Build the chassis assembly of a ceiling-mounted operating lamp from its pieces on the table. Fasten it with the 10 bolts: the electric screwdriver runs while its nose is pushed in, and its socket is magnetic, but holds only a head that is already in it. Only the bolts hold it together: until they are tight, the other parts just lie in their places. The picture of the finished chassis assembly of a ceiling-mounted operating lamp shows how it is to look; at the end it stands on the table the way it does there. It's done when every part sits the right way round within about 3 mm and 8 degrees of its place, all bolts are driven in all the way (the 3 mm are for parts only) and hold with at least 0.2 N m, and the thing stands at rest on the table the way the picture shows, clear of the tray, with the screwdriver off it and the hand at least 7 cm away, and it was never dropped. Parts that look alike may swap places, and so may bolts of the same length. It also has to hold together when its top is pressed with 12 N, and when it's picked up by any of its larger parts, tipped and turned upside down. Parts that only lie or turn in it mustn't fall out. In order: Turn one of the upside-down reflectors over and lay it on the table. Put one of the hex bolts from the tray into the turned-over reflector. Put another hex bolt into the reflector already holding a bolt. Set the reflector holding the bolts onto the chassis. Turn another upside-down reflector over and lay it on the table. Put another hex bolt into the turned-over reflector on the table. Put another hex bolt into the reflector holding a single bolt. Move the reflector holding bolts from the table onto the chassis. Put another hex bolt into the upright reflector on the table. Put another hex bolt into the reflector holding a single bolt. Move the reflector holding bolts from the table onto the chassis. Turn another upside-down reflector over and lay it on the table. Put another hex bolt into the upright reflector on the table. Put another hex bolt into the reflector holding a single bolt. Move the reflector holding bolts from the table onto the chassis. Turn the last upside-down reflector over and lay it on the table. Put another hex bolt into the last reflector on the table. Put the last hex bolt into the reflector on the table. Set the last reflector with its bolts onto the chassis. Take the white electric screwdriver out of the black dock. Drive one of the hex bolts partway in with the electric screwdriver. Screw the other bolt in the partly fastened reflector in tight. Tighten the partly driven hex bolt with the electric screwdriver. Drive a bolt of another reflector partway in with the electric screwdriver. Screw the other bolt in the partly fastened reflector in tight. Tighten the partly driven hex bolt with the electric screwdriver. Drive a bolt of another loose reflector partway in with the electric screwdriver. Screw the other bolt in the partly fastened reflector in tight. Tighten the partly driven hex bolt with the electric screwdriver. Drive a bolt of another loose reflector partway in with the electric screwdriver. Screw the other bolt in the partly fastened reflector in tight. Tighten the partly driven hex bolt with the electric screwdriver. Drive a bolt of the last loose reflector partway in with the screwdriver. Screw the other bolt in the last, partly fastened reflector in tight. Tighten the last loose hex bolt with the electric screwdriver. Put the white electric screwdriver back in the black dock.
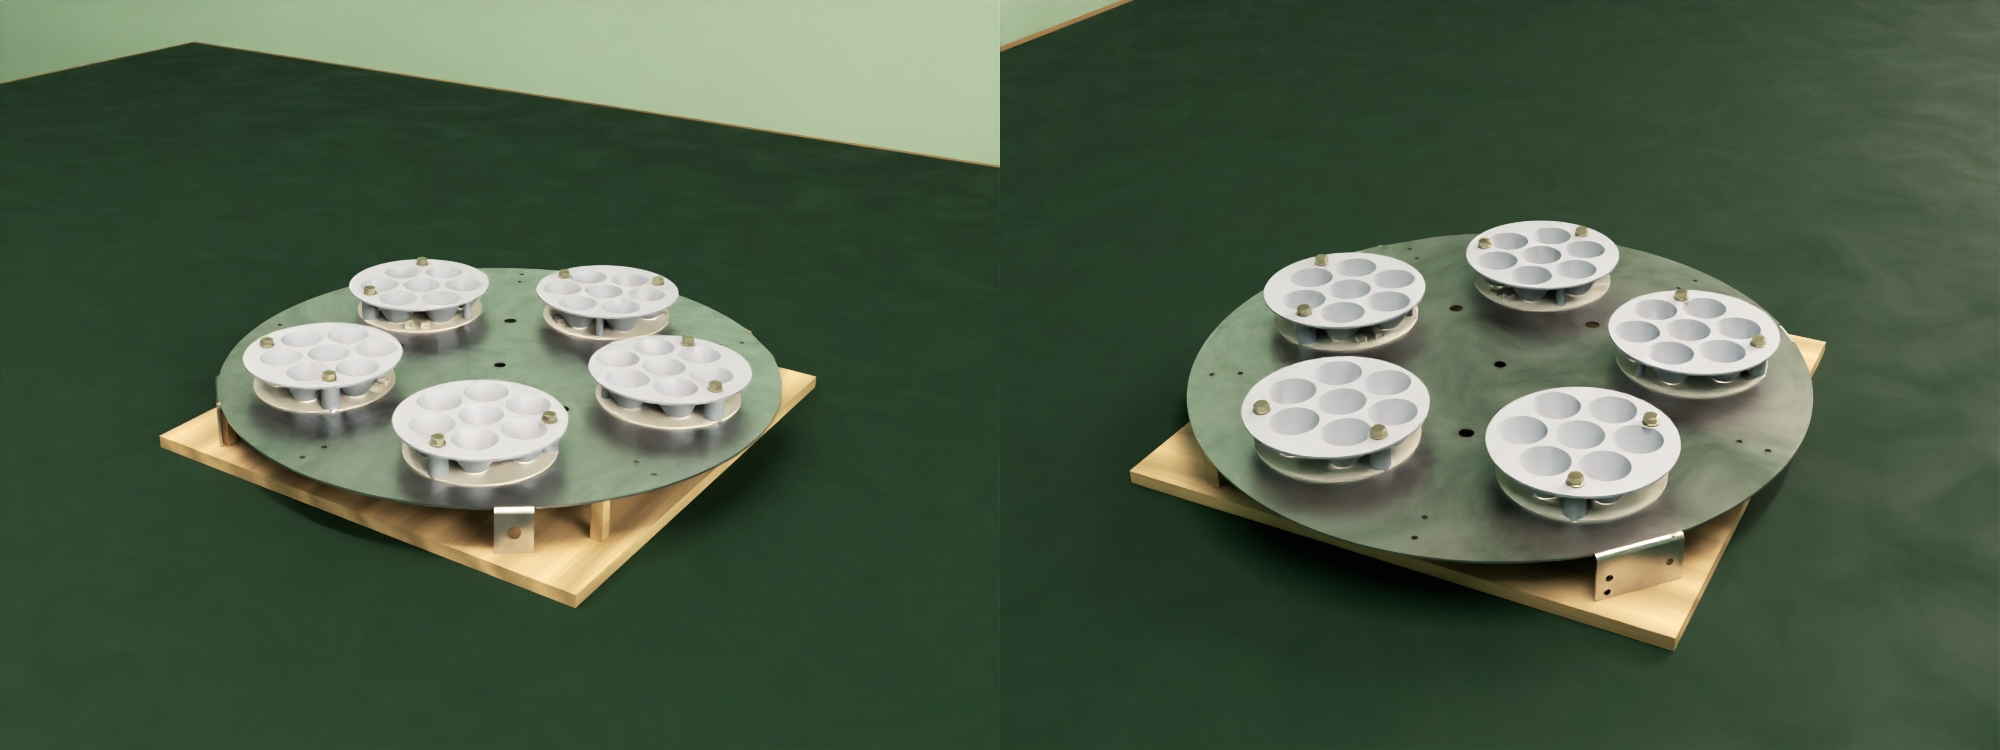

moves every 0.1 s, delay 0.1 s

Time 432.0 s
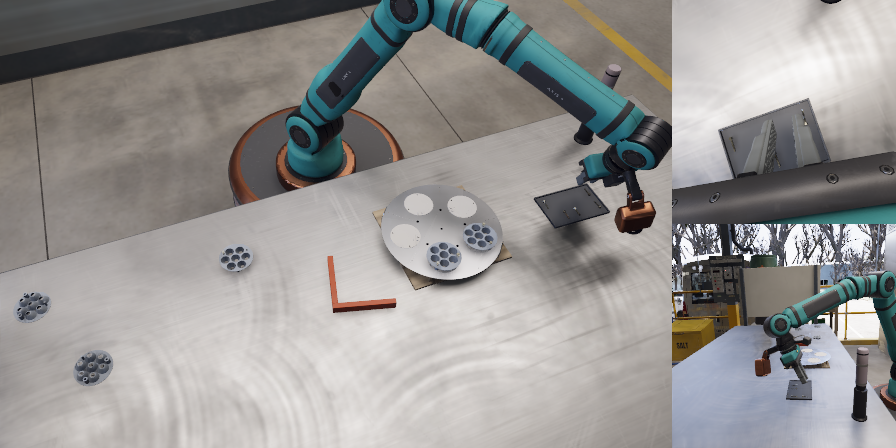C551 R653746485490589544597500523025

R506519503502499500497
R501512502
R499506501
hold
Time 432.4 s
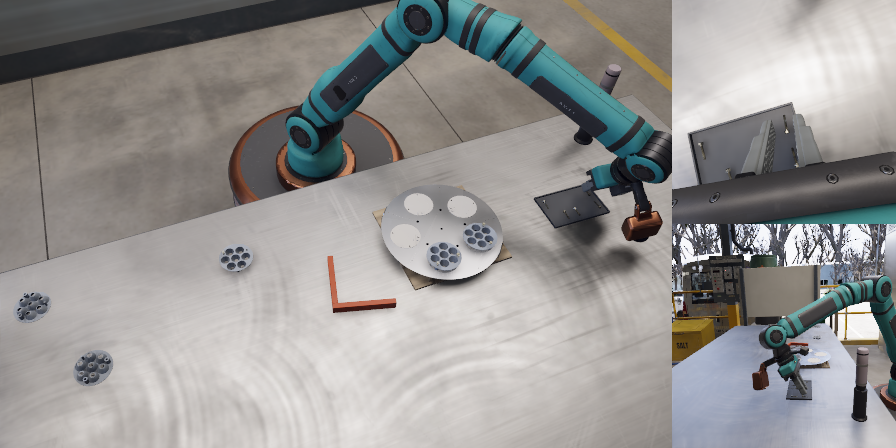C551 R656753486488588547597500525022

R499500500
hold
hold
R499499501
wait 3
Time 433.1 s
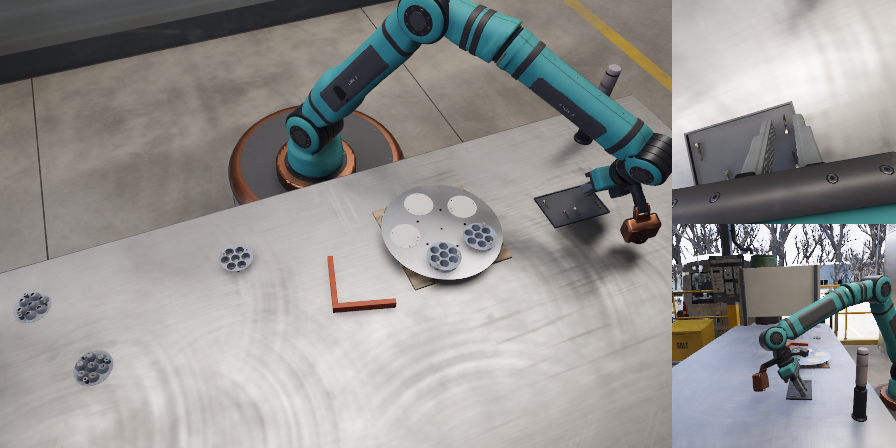C551 R655754485488588547597500525022

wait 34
R499498501500500500490
R499500501
R500502500500501500500
R500503500
R500503500
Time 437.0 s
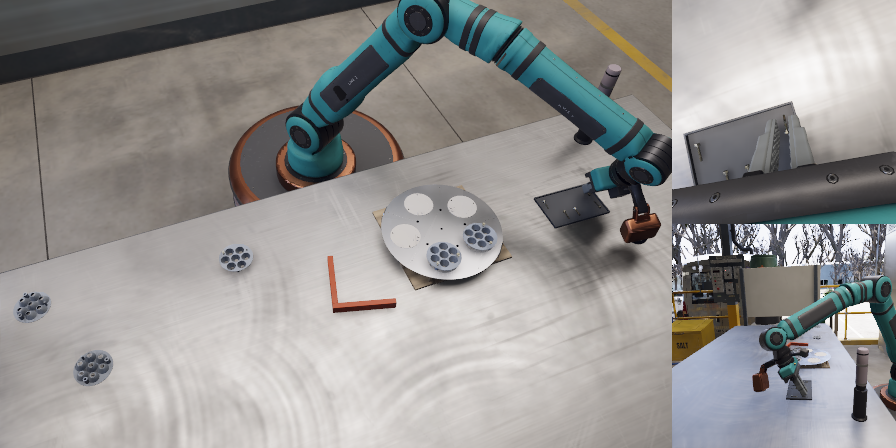C551 R656755485489588547597500524012

R499501501500502500500
R498500501500505500500
R497499501500507500500
R496498500500508499500
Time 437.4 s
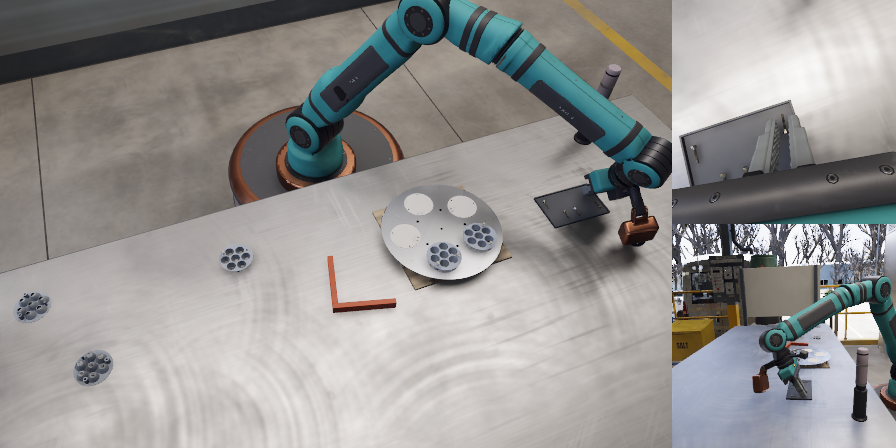C551 R655756485490588547598500520012

R497498500
R498499500
R499502501499501500500
R499503501
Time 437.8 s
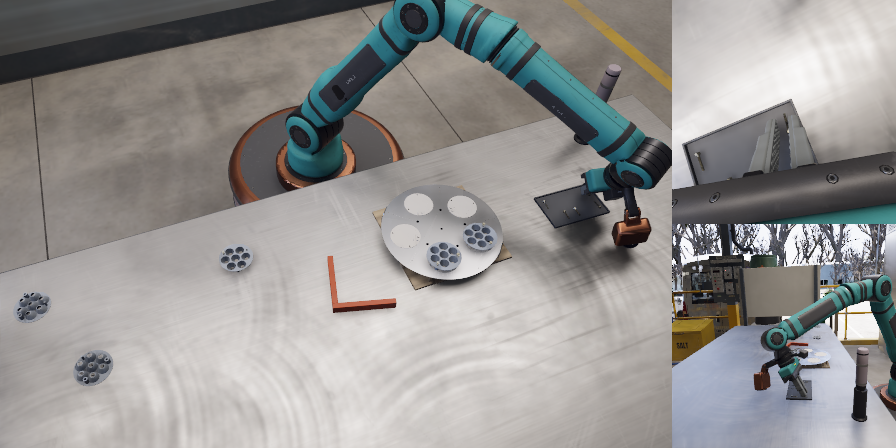C551 R655756485494588548599499515012

R499502501
R499500501500500500500
R499499501500500500488
hold
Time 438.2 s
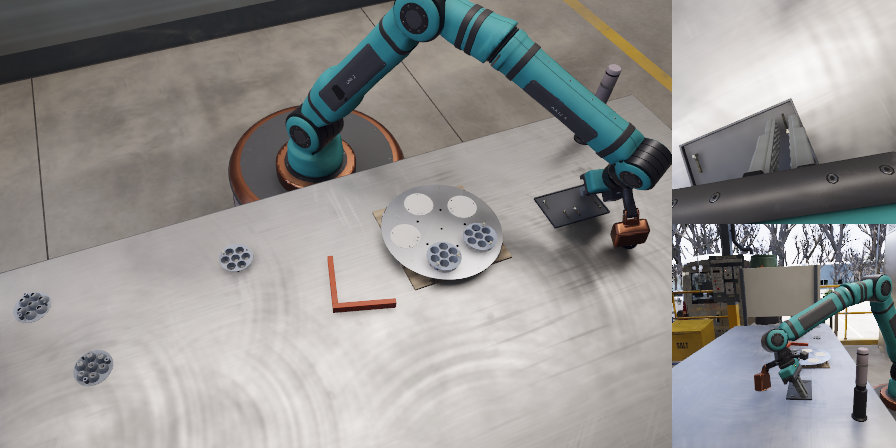C551 R655757485494588547599499514012

hold
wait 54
R500496501
R499489501
R495480500499501500500
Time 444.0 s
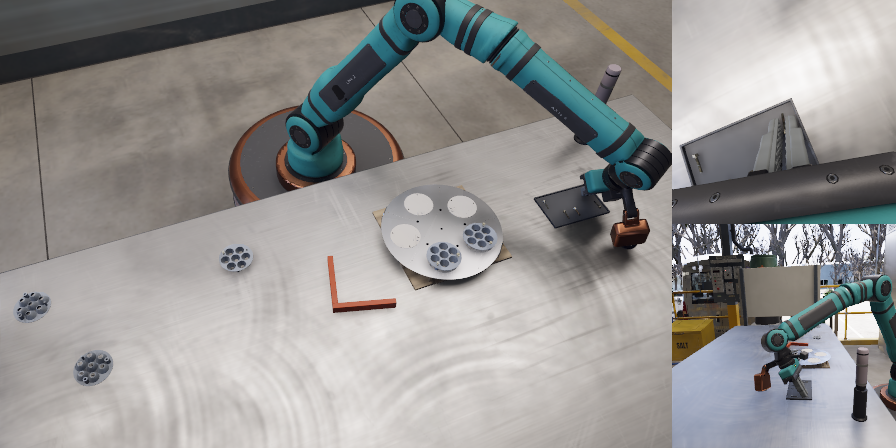C551 R655756485494588547599499514006

R486473498497503500500
R473473494494507500500
R459478490491512499500
R448484487488515500500
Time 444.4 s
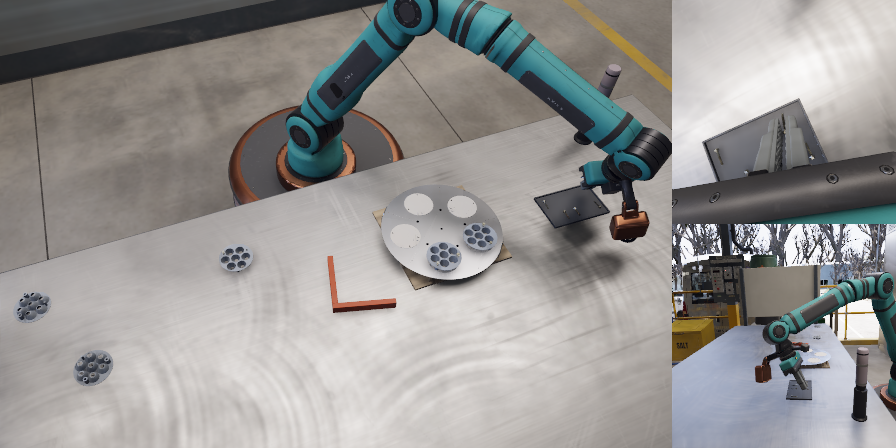C551 R649748484496590544600500509006

R442489486487516500500
R441491486486517501500
R440492485486517502500
R440491485486517503500
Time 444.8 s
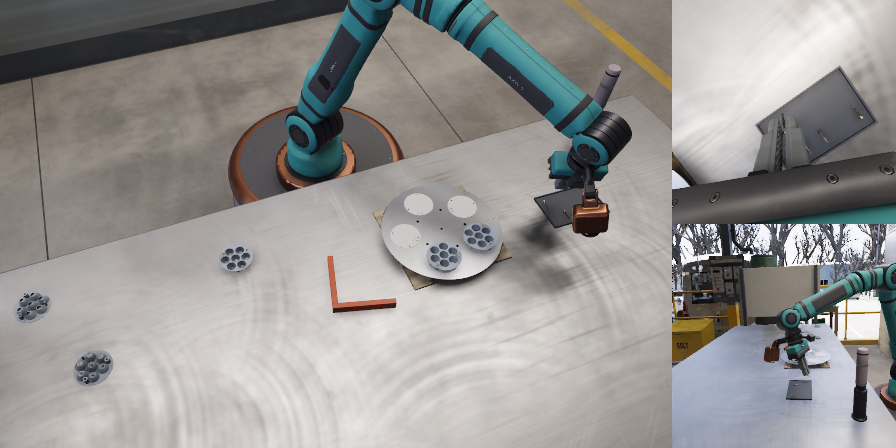C551 R632745479504595532600499491006

R439491484487517504500
R439490484487517504500
R438491483487517505500
R438491484487517506500
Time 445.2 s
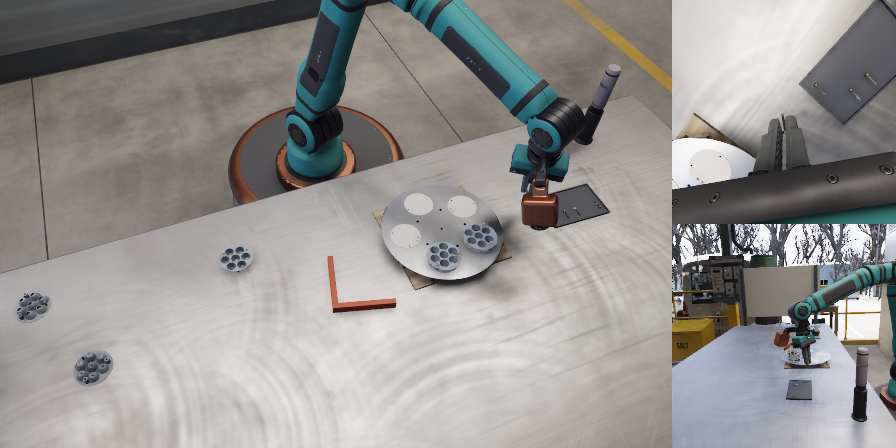C551 R608742472505599513594499467006

R437491484488517507500
R436491484488517507500
R435492484488517508500
R435494485489517508500
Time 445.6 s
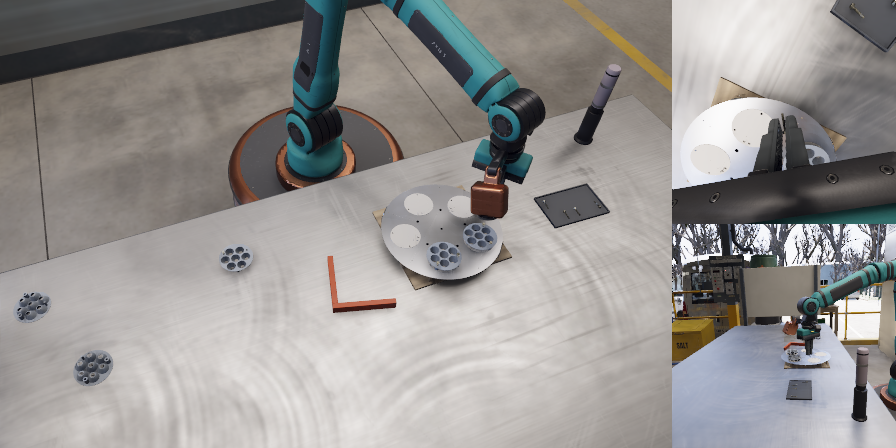C551 R585739466499600498585500448006

R436495485489517509500
R436495485490517510500
R436495486490517511500
R435496486491517511500
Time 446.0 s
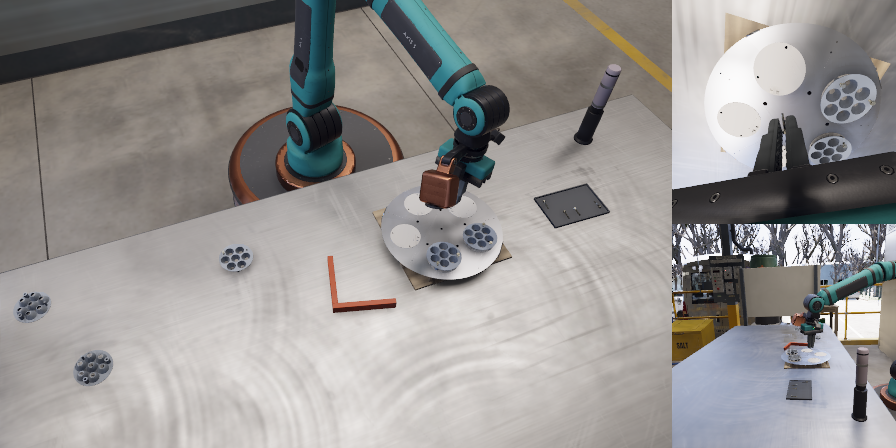C551 R563738461488598487572500431006

R434497486491517511500
R434498486492518512500
R434498487492518512500
R435499487493518513500
